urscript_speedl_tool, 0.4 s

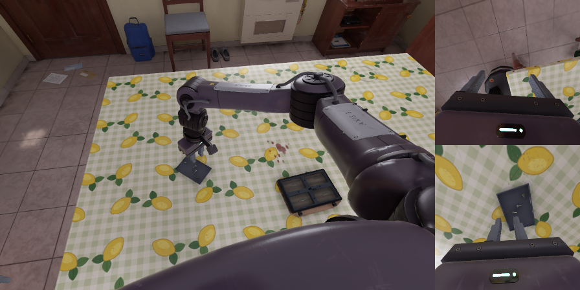R -74 649 402, -3 100 0, -71 -2 -71, 26. L -500 570 -34, 0 100 1, 18 -1 98, 98. Base. Head -20 55. Camera 702, 0 82 57, 100 0 0

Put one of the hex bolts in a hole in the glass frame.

speedl(in_tool([-0.018, 0.021, 0.013, -0.04, -0.04, 1.58]), a=5) # right
rq_move(194) # right
speedl(in_tool([0.000, 0.000, 0.000, 0.00, 0.00, 0.00]), a=5) # left
rq_move(29) # left
set_base([0.000, 0.000, 0.000])
set_head([0.00, 0.00])
